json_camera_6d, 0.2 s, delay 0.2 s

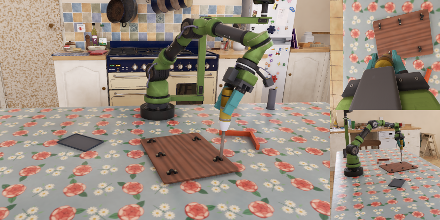R 178 -6 811, -47 88 11, -31 -27 91, 41. Camera 433, 1 -95 -31
{"arm": {"position": [0.178, -0.006, 0.811], "rotation": [-0.829, -0.392, -0.399, -0.309, -0.275, 0.911], "gripper": 0.041}}

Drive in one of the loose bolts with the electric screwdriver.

{"arm": {"position": [0.199, -0.009, 0.838], "rotation": [-0.778, -0.493, -0.390, -0.314, -0.231, 0.921], "gripper": 0.001}}
